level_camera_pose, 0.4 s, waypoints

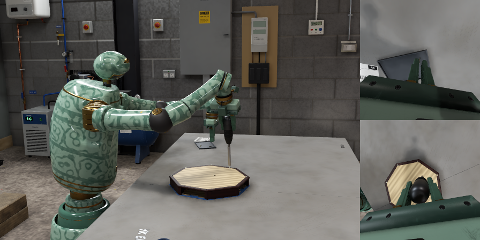R 191 369 1722, 16 94 30, 90 -1 -44, 36. L 168 566 2321, 0 100 0, -30 0 -95, 7. Base. Camera 1373, 0 19 98, 100 2 0
R548592681516594530590499456036 L542641830500600500470500405007 B500500500

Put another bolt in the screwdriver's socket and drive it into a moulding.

R552590658513596526589500454026 L542641830500600500470500405009
